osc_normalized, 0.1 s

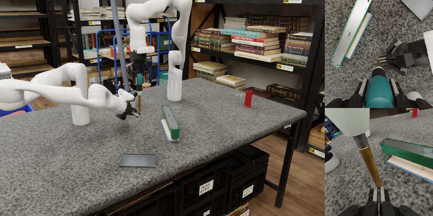R 327 -135 100, -33 78 -53, 95 26 -20, 2. L 325 -113 273, -1 1 -100, 3 -100 -1, 36. Camera 1412 -773 628, -75 55 -37, 59 81 1

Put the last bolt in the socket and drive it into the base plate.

[0.001, 0.000, 0.001, 0.022, -0.068, -0.001, 0.98, 0.000, 0.000, 0.000, 0.000, 0.000, 0.000, 0.37]
